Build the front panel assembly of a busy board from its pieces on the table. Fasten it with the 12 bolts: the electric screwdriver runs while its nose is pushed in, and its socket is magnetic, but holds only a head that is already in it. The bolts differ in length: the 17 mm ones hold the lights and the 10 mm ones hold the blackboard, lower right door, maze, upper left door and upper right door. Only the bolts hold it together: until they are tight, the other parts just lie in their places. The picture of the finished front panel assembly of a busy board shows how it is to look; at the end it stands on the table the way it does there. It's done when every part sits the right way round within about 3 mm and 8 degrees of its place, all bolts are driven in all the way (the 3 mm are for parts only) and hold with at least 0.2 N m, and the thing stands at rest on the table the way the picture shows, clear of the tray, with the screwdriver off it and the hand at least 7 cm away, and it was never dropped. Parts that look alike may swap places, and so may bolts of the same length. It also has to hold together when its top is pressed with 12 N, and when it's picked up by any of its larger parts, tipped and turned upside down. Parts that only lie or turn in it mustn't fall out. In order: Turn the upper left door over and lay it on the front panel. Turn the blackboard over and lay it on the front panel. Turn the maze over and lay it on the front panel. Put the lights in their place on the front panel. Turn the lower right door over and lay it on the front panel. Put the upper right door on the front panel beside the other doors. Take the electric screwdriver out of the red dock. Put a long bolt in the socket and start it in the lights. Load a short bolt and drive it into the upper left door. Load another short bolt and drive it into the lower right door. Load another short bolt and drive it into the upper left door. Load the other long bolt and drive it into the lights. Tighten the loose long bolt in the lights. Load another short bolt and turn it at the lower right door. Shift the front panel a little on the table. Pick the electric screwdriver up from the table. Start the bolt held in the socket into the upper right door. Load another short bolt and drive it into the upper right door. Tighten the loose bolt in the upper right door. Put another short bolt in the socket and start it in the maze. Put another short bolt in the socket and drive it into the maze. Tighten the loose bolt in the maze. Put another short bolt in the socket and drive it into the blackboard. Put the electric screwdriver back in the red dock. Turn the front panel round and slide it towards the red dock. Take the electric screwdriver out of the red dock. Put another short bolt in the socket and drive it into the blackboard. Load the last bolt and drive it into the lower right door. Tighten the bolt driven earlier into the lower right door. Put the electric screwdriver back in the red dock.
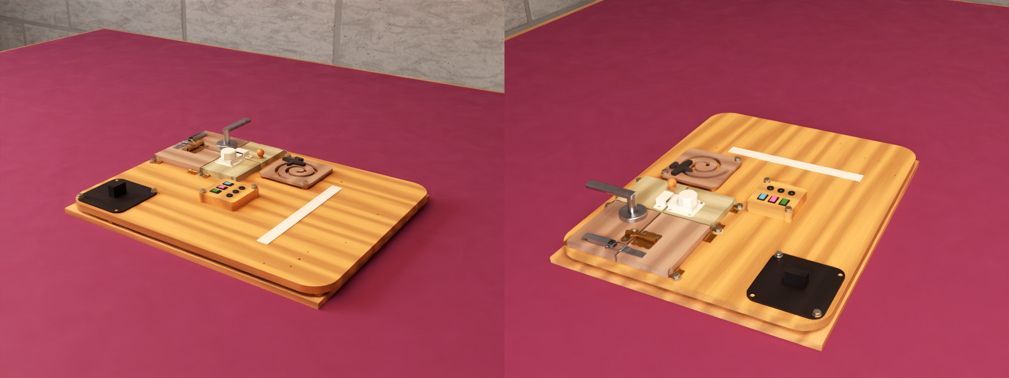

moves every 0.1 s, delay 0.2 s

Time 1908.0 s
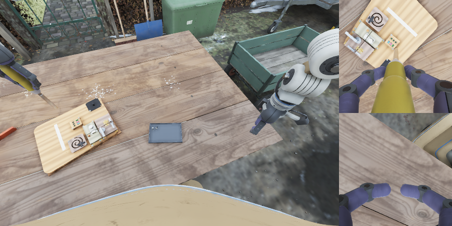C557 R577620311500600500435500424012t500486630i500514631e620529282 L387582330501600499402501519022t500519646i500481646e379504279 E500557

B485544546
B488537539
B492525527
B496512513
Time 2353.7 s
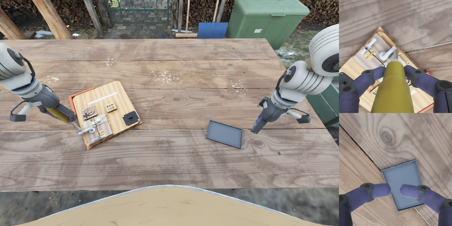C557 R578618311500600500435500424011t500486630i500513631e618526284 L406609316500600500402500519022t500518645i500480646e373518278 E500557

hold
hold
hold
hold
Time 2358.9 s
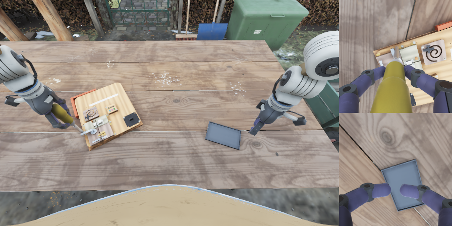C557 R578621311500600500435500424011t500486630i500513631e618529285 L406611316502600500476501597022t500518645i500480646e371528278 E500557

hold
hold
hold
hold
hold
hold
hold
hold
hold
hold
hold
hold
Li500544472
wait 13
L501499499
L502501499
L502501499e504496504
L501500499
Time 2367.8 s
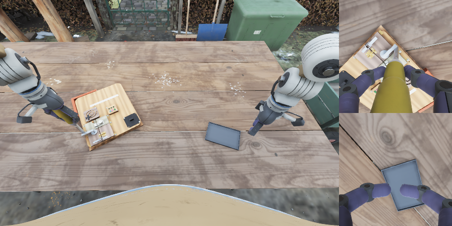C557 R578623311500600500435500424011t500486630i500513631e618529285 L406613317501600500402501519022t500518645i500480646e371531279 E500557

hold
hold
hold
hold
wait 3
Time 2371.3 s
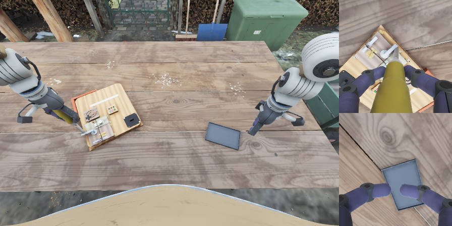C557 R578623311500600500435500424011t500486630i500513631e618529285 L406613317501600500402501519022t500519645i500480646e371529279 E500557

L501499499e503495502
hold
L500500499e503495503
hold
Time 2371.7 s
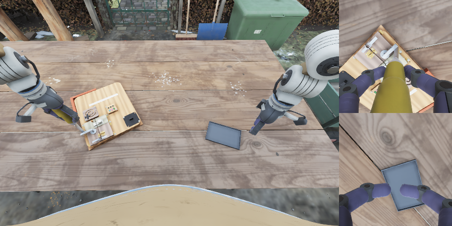C557 R578621311500600500435500424011t500486630i500513631e618528284 L406612317501600500402501519022t500519645i500480646e372526279 E500557

L500498499
hold
hold
hold
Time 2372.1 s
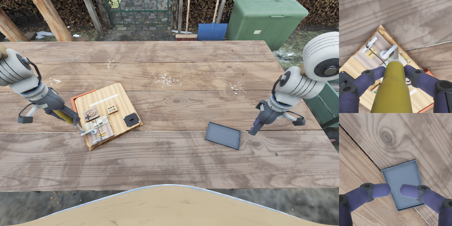C557 R578622311500600500435500424011t500486630i500513631e618529285 L406613317501600500402501519022t500518645i500480646e372525279 E500557

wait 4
L500498499
L499498499
L498498499
L499499498
L500499497
L501498496
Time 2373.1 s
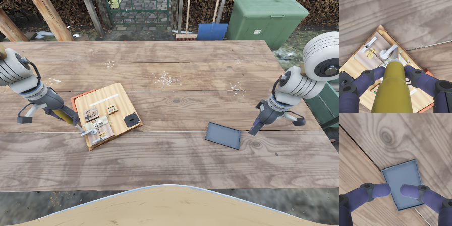C557 R578622311500600500435500424011t500486630i500513631e618529285 L406613317501600500402501519022t500518645i500480646e372525279 E500557

L502499497
L503499499
L503499500
L502498501
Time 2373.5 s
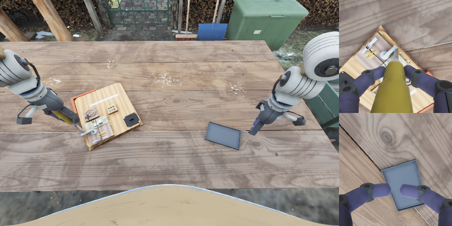C557 R578622311500600500435500424011t500486630i500513631e618529285 L406613316501600501402501519022t500519645i500480646e371526279 E500557

L500499501
L499499501
L499498500
L499498499
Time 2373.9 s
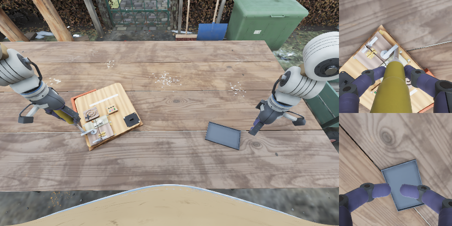C557 R578622311500600500435500424011t500486630i500513631e618529285 L407613317501600500402500519022t500518645i500480646e372525280 E500557

L499499498
L500499498
L501498498501504500500
L501498498500511500500
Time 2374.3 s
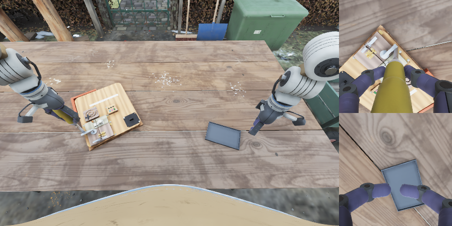C557 R578622311500600500435500424011t500486630i500513631e618529285 L406613317501600500402501519022t500518645i500480646e372525279 E500557

L501499499500517500500
L501499499500519501500
L501498498500519500500
L501499498500519500500
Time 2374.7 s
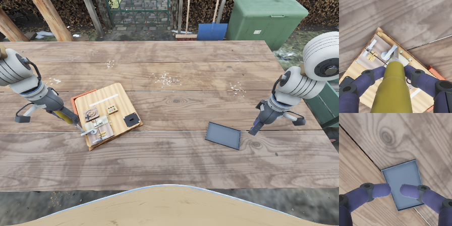C557 R578622311500600500435500424011t500486630i500513631e618529285 L406613317501600500406501533022t500518645i500480646e372525279 E500557

L500499499501518500500
L500498498501519500500
L500499498500519500500
L501499499500518500500
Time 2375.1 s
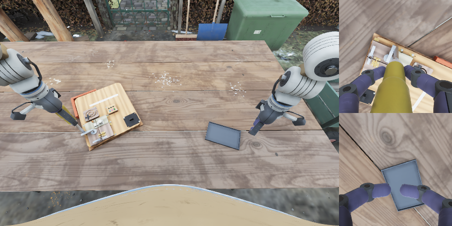C557 R578622311500600500435500424011t500486630i500513631e618529285 L407613316501600500419501558022t500518645i500480646e372525280 E500557

L501499499500519500500
L501499498500519500500
L500499498500519500500
L500498498500519500500
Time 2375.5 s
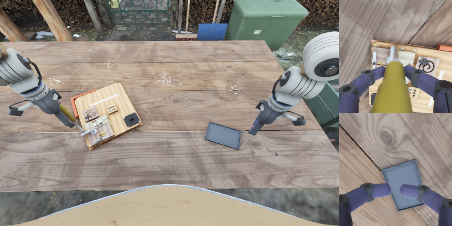C557 R578622311500600500435500424011t500486630i500513631e618529285 L407613316501600500438501579022t500519645i500480646e372525280 E500557

L501499498500519500500
L501499498500519499500
L501499498500515499500
L500499498500508500500
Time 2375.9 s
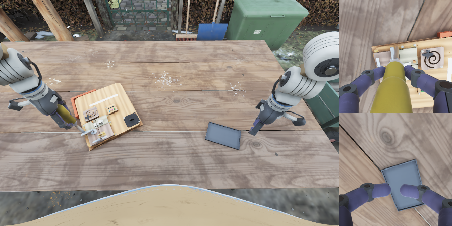C557 R578622311500600500435500424011t500486630i500513631e618529285 L407613316501600499460501592022t500519645i500480646e373525280 E500557

hold
hold
hold
Le496530500
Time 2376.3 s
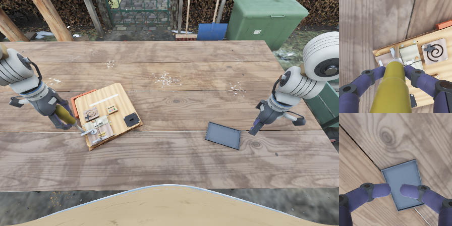C557 R578622311500600500435500424011t500486630i500513631e618529285 L407613316501600499477501597022t500519645i500480646e372525280 E500557

L501498499
hold
L500496499
L500495499e502493501
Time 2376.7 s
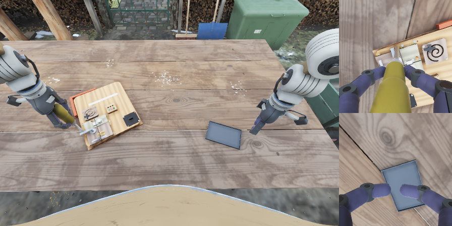C557 R578620311500600500435500424011t500486630i500513631e618528284 L407611316501600499477501597022t500519645i500480646e371530279 E500557

L501494499
L501494499e502493501
L501494499
hold
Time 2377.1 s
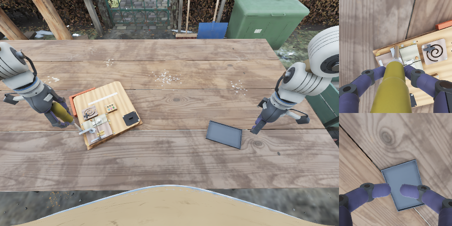C557 R578618311500600500435500424011t500486630i500513631e618527284 L407609316501600499477501597022t500519645i500480646e371527279 E500557

hold
hold
hold
hold
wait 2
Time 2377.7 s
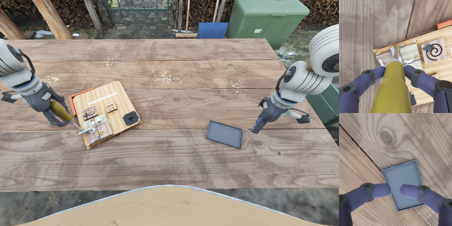C557 R578618311500600500435500424011t500486630i500513631e618527284 L407608316501600499477501597022t500519645i500480646e372525279 E500557

hold
Li500544471
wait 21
L500499499
L500500499
L501501499e502497501
L501501499
L501500499e502496502
hold
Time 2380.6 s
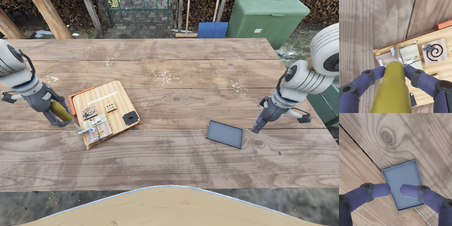C557 R578616311501600500435500424011t500486630i500513631e619526284 L407607316501600499477501597022t500519645i500480646e372523279 E500557

L500500498e502495502
L500500498
L501498499
hold
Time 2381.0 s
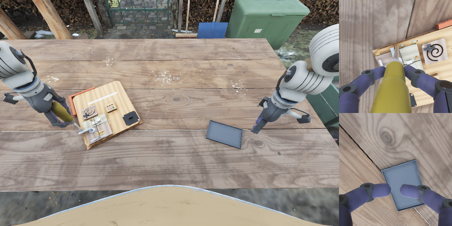C557 R578618311500600500435500424011t500486630i500513631e618527284 L407609316501600499477501597022t500519645i500480646e372523279 E500557

L500498499
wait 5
L499498499
L498499499
hold
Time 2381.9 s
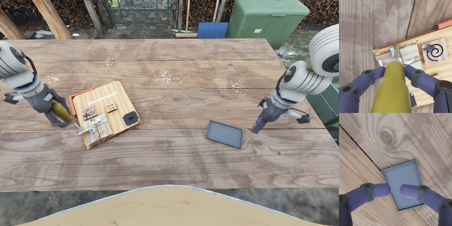C557 R578618311500600500435500424011t500486630i500513631e618527284 L407609316501600499477501597022t500519645i500480646e372523279 E500557

L500498497
L501498496
L502499497
L503499498
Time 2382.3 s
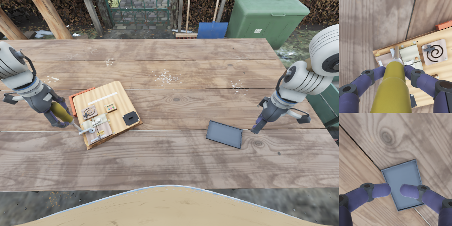C557 R578618311500600500435500424011t500486630i500513631e618527284 L407609316501600499477501597022t500519645i500480646e372523279 E500557

L503499499
L503498500t500470485
L502499501
L500499501
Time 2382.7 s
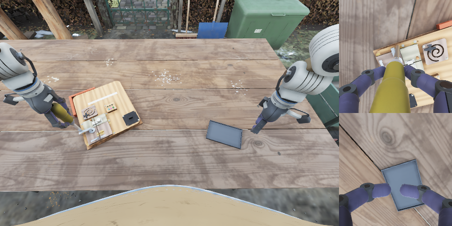C557 R578618311500600500435500424011t500486630i500513631e618527284 L407609315501600499477501597022t500518645i500480646e372523279 E500557

L498498500i500545471
hold
L498499499
L499499498
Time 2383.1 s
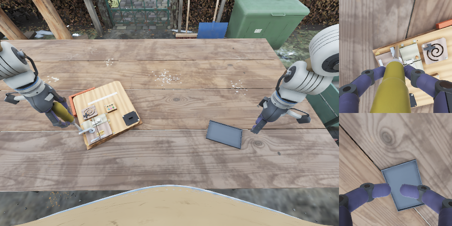C557 R578618311500600500435500424011t500486630i500513631e618527284 L407609316501600499477501597022t500518645i500480646e372523279 E500557

L501499497
L501499498501494500500
L501499499500486500500
L500498499500482500500
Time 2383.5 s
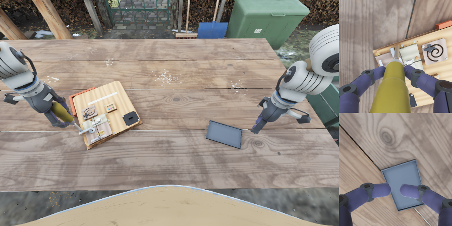C557 R578618311500600500435500424011t500486630i500513631e618527284 L407609316501600499477501597022t500518645i500480646e372523279 E500557

L500499500500482500500
L500499500500481500500
L500498500500481500500
L500498500500480500500
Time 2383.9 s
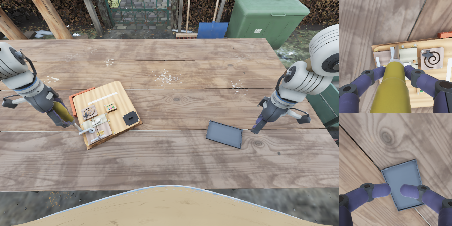C557 R578618311500600500435500424011t500486630i500513631e618527284 L407609316501600500458501591022t500518645i500480646e372524279 E500557

L500499500500481500500
L500499499500481500500
L500498499500481500500
L500499500501481500500
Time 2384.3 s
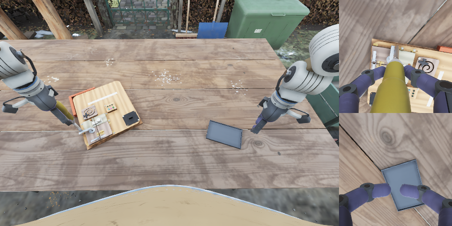C557 R578618311500600500435500424011t500486630i500513631e618527284 L407609316501600500431501572022t500518645i500480646e372524279 E500557

L500499500501481500500
L500498499500481500500
L499498499500481500500
L499499500500482501500
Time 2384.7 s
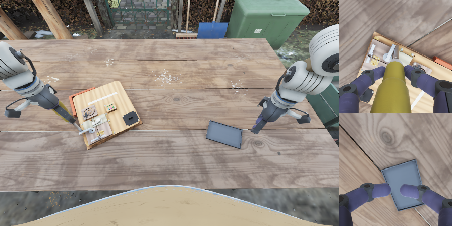C557 R578618311500600500435500424011t500486630i500513631e618527284 L407609317501600501413501550022t500518645i500480646e371525279 E500557

L500499500500482501500
L500498499500487500500
hold
hold
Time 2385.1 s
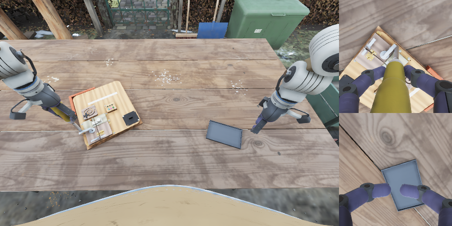C557 R578618311500600500435500424011t500486630i500513631e618527284 L406609317500600500404500527022t500518645i500480646e372526279 E500557

hold
Le500510502
hold
hold
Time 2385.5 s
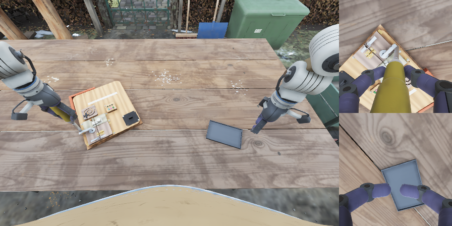C557 R578618311500600500435500424011t500486630i500513631e618527284 L406609317501600500402501519022t500518645i500480646e371526279 E500557

L500497499
L501496499e502494501
L501494499
L500493498
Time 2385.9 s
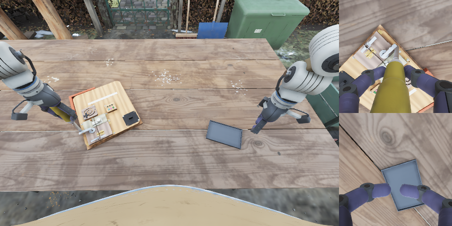C557 R578618311500600500435500424011t500486630i500513631e618527284 L406609317501600500402501519022t500519645i500480646e371529279 E500557

L500494499e502492502
L500496499
hold
hold
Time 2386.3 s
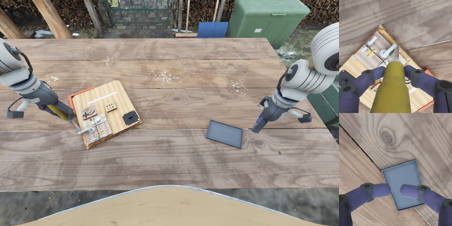C557 R578617311500600500435500424011t500486630i500513631e618526284 L406607317501600500402501519022t500519645i500480646e371525278 E500557

hold
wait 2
L501498499
hold
hold
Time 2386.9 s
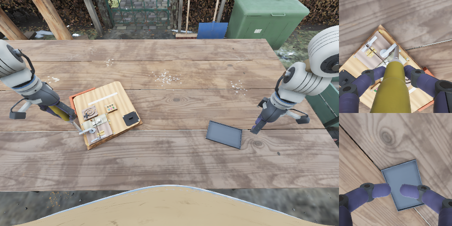C557 R578618311500600500435500424011t500486630i500513631e618527284 L406608317501600500402501519022t500519645i500480646e371526279 E500557

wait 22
L501499499
L502500499
L503501499e504497504
L503500499
L502500499e503495503
hold
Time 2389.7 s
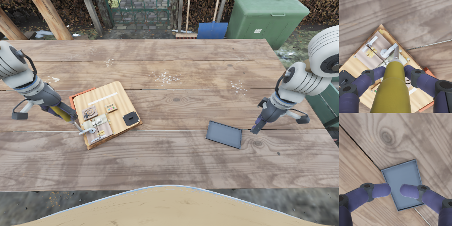C557 R578619311500600500435500424011t500486630i500513631e618527284 L407609317501600500402500519022t500519645i500480646e372526279 E500557

L500500499e503495502
L500500499
L500498499
L500498499
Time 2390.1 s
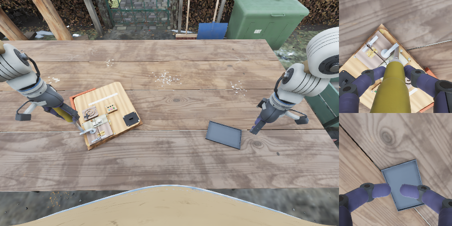C557 R578619311501600500435500424011t500486630i500513631e618528284 L407610317501600500402500519022t500518645i500480646e372524280 E500557

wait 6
L499498500
L497498500
L498499499
L500499497
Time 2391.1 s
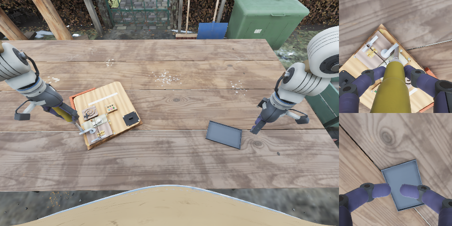C557 R578619311500600500435500424011t500486630i500513631e618527284 L407610317501600500402501519022t500519645i500480646e372524280 E500557

L502499496
L503499496
L503498498
L503499500
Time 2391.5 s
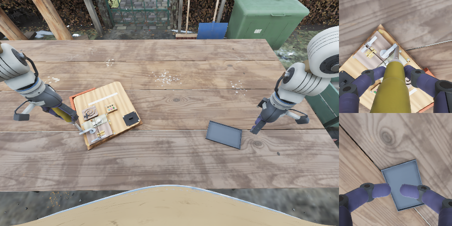C557 R578619311500600500435500424011t500486630i500513631e618527284 L406610317501600501402500519022t500518645i500480646e372524279 E500557

L502499501
L501498501
L499498501
L499499501
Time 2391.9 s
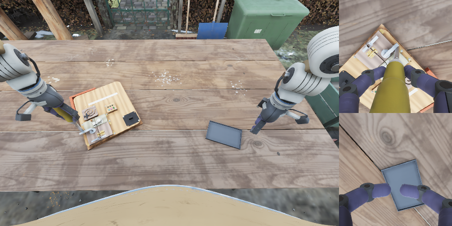C557 R578619311500600500435500424011t500486630i500513631e618527284 L407610317500600501402500519022t500519645i500480646e373524280 E500557

L498499499
hold
hold
L501499498
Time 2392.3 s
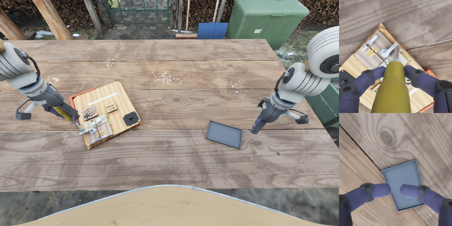C557 R578619311500600500435500424011t500486630i500513631e618527284 L407610318501600500402501519022t500518645i500480646e373524280 E500557

L501499497500507500500
L501499497500515500500
L501498498500518500500
L501499498500519500500
